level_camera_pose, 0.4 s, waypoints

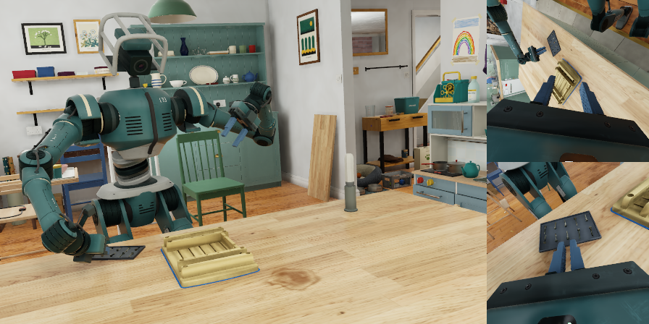R -423 407 1145, 15 51 85, 98 0 -17, 10. L -56 157 1469, -56 71 -43, 57 70 43, 48. Base. Camera 447, -1 16 99, 100 8 0
R394602536515551585598500483010 L486539617444571457557570543048 B500500500

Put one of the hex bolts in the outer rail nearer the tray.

R396607547515550585598500483010
